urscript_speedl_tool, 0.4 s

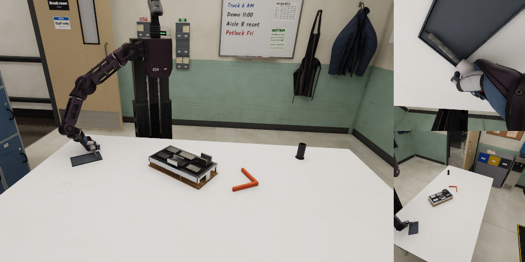R -535 642 1217, 83 19 52, -20 98 -4, 0, tips 30 53 87, 16 29 60, 5 27 60, -8 24 57, -18 24 54. Base. Camera 671, 1 41 91, 100 -2 0

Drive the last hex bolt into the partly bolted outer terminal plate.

speedl(in_tool([0.004, -0.007, 0.000, 0.10, 0.03, 0.01]), a=5)
rq_move(255)
set_thumb([0.000, 0.000, 0.000])
set_index([0.000, 0.000, 0.000])
set_middle([0.000, 0.000, 0.000])
set_ring([0.000, 0.000, 0.000])
set_little([0.000, 0.000, 0.000])
set_base([0.000, 0.000, 0.000])
